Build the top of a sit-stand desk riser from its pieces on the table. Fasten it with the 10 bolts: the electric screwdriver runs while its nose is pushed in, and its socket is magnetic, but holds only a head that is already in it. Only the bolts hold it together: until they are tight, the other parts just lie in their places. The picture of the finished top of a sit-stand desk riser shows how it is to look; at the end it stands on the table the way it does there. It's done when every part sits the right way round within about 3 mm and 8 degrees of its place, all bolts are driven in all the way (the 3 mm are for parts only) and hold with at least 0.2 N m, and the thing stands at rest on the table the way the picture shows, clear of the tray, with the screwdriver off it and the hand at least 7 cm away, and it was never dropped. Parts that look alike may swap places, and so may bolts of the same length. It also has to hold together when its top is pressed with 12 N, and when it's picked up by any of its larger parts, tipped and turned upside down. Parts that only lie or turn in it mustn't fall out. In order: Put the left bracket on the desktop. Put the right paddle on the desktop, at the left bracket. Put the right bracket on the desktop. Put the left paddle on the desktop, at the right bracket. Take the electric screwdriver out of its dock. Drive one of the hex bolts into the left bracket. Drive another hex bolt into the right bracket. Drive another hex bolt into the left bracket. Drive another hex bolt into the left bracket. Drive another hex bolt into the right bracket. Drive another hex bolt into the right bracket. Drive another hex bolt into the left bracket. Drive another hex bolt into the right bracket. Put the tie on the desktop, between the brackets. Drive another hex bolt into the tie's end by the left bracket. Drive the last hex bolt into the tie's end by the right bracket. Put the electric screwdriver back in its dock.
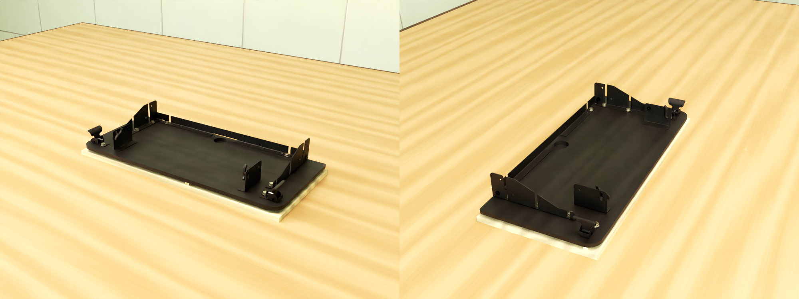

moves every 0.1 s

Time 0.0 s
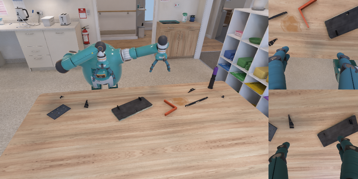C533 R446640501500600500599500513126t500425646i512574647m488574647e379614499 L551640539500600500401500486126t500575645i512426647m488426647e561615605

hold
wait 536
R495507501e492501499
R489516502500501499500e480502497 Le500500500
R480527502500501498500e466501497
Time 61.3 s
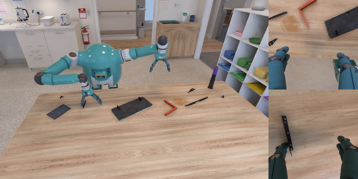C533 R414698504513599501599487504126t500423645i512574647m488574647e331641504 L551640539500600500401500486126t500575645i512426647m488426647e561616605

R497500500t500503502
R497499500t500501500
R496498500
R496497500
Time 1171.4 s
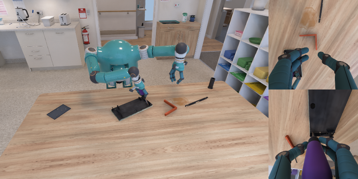C533 R517669496532592523439501579024t500480643i512522646m488521645e431638505 L573639495500600500553500415024t500521645i512480647m488480647e593607561

R499495500
hold
hold
hold
hold
hold
R500499500
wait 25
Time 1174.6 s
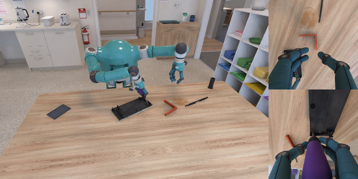C533 R517668496532592523439501579024t500480644i512522646m488521645e431637505 L573639494500600500553500415024t500521645i512480647m488480647e593607561

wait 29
Rt500527488
hold
Ri500476490
hold
hold
hold
hold
hold
hold
hold
hold
hold
hold
hold
hold
hold
hold
hold
hold
R500498500
R500489500
R498478500
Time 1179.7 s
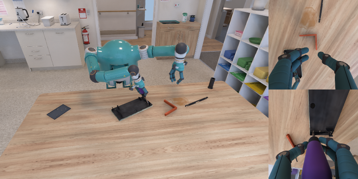C533 R517665496532592523439501579024t500480644i512522646m488521646e431636505 L573639494500600500553500415024t500521645i512480647m488480647e593607561

R486472499500501500500
R471472497499503501500
R458480495499504502500
R453490494499504502500e459500493
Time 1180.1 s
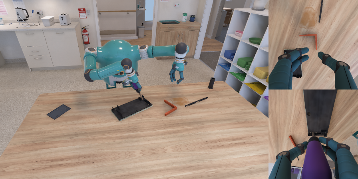C533 R504656494531593520442502582024t500480644i512522646m488521646e423633502 L573639494500600500553500415024t500521645i512480647m488480647e593607561

R451497494499504503500e454498494
R451500495499504503500t500527487e452493496
R451501495499505503500
R451499494499506503500
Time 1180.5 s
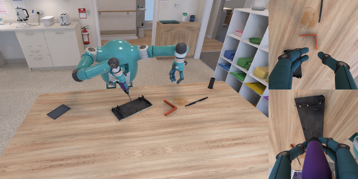C533 R482655492529594516448502586024t500480644i512522646m488521646e402632500 L573639494500600500553500415024t500521645i512480647m488480647e593607562

R451500495499506504500e457495505
R451500495499506504500e455486507
R452500496499506504500
R452501496499506505500
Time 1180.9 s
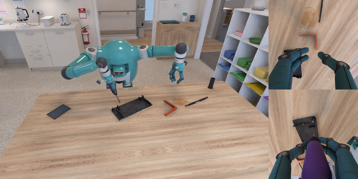C533 R461656490525596511457501590024t500480644i512522646m488521646e383629503 L573639494500600500553500415024t500521645i512480647m488480647e593607562

R453500496499506505500
R453500495499507504500e463494516
R453501495499507504500
R453501494499507504500
